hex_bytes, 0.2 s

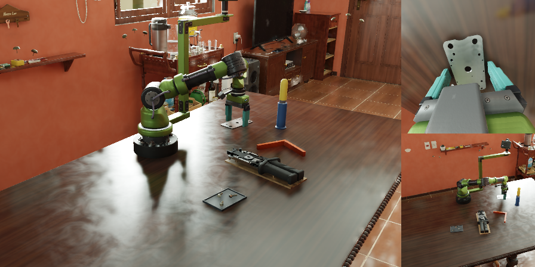R 168 643 1833, 1 100 0, 69 0 -73, 90. Camera 658, 0 36 93, 100 -1 0

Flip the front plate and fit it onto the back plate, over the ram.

7FD7FD8027FF80A801788
